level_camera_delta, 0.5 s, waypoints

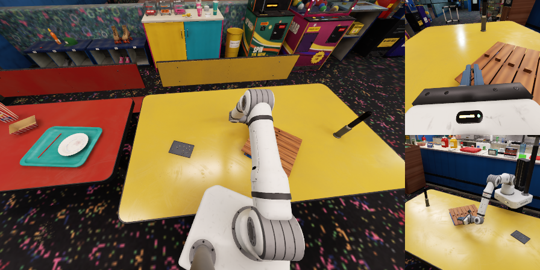R 419 709 610, 96 29 6, 7 -3 -100, 6. Base. Head 22 55. Camera 785, 0 82 57, 100 0 0

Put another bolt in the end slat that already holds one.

R511517503503500497494 B500500500 E500500
